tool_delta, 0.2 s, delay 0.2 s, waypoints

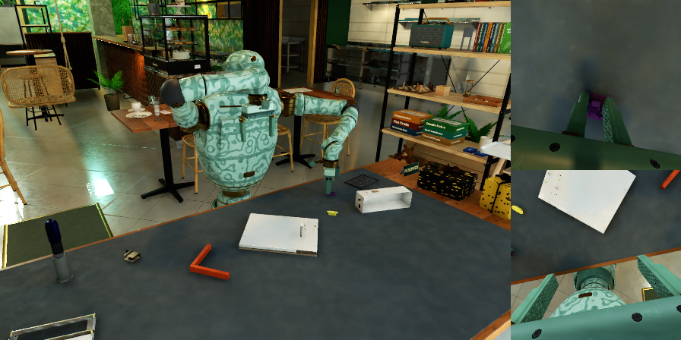R 7 402 1278, 0 100 0, -85 0 -53, 110. L 328 725 1477, 0 100 0, 21 0 98, 20. Base. Camera 1505, 0 39 92, 100 0 0

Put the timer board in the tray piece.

R500500500 L500500504500499501500 B500500500
